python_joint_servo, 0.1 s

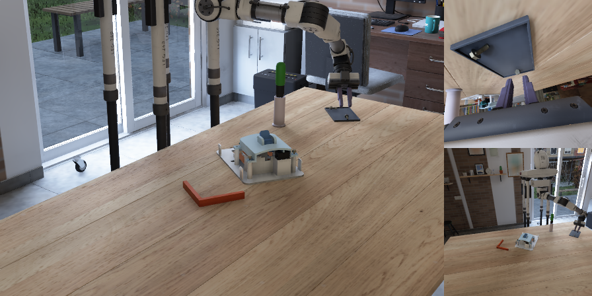R joints -11 90 -121 94 71 -104 -19, 641 275 48, 45 -59 -67, 79 61 0, 20. Torso joints 683. Base. Camera 1662 -1781 779, -57 73 -37, 79 61 0
arm.servo_j([-0.195, 1.568, -2.110, 1.633, 1.234, -1.820, -0.340])
arm.gripper.move(0.020)
torso.move(0.683)
base.move(0.000, 0.000, 0.000)

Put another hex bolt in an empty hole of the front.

arm.servo_j([-0.192, 1.568, -2.112, 1.633, 1.232, -1.818, -0.341])
